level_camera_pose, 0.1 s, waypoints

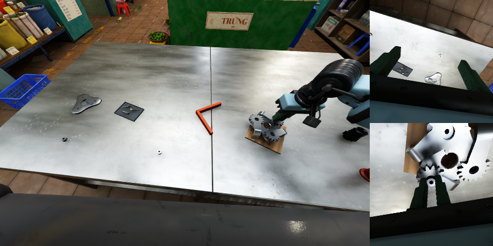R 367 398 306, 1 98 18, -100 0 5, 16. L -398 146 101, -1 100 1, -100 -1 5, 110. Base. Camera 462, 0 82 58, 100 0 0
R592600326501598518400500505016 L401537275499600501400499505110 B500500500

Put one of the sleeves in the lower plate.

R592600325501598518400500505009
